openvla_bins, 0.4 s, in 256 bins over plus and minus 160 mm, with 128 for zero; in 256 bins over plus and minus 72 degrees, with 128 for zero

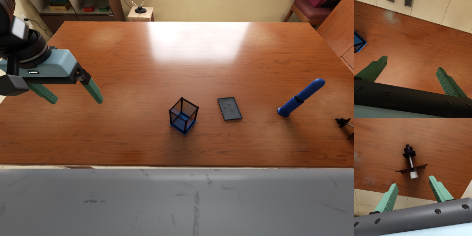R 695 18 462, 0 50 87, 92 -34 20, 69. L -260 -51 360, 0 50 87, -100 1 0, 110. Base. Head 0 60. Camera 1279, 0 -50 -87

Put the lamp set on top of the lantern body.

128 133 134 128 128 128 105 128 128 128 128 128 128 255 128 128 128 128 128
